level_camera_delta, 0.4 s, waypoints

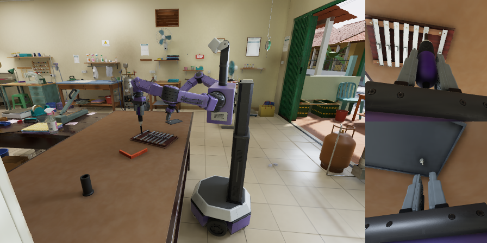R -150 548 1672, -29 95 13, -42 0 -91, 14. L -306 355 1216, 0 100 1, -88 -1 48, 30. Base. Camera 581, 0 33 95, 100 0 0

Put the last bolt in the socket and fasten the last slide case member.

R500502500500500501500 L501499500500500500470 B500500500
